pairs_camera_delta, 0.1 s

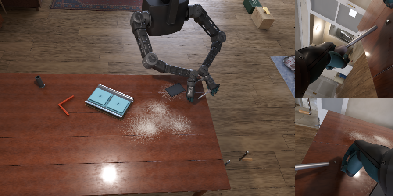R 366 20 1772, 19 65 74, -32 75 -58, 0, tips 18 39 106, 19 51 107, 7 44 66, -10 42 59. L 556 -29 1790, 51 75 41, -11 -42 90, 0, tips 36 -62 103, 19 -34 72, 5 -33 71, -9 -30 65. Base. Camera 1419, 8 -59 -80

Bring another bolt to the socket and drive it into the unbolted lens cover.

R: position x=+0 y=+0 z=+0 thumb thumb_x=+0 thumb_y=+2 thumb_z=-1 index index_x=+0 index_y=-2 index_z=-1 middle middle_x=+0 middle_y=+0 middle_z=+0 ring ring_x=+0 ring_y=+0 ring_z=+1 | L: position x=+11 y=-8 z=-2 rotation rx=+0.1 ry=-0.2 rz=+0.1 thumb thumb_x=-1 thumb_y=-2 thumb_z=-1 index index_x=+2 index_y=-10 index_z=-14 middle middle_x=+0 middle_y=-11 middle_z=-10 ring ring_x=-1 ring_y=-10 ring_z=-14
